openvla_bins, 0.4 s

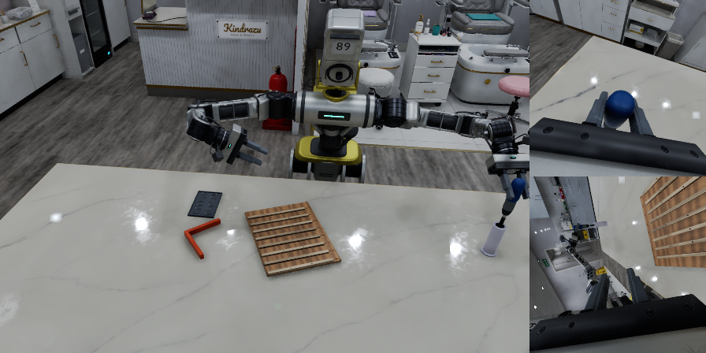R -12 -62 1263, 89 38 25, -45 77 44, 32. L 729 52 1161, 2 92 -40, -100 2 -2, 34. Base. Camera 940, 0 -82 -57

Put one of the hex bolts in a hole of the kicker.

128 128 128 128 128 128 73 129 88 102 128 128 128 1 128 128 128
